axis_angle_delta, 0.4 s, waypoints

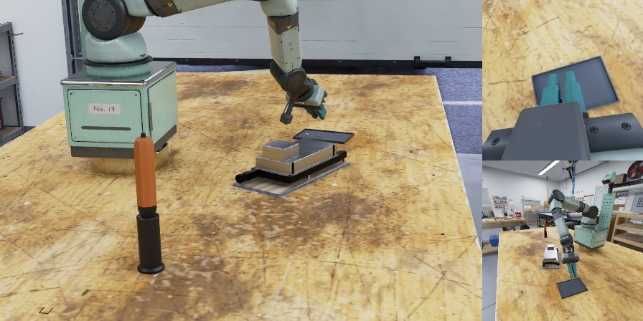R 449 291 72, 28 72 -63, 93 -36 0, 11. Camera 637 -1728 570, -19 94 -30, 98 19 -2

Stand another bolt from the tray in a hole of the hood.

position: -0.1 0.0 -5.0; rotation: -0.21 0.18 -0.96 1.7
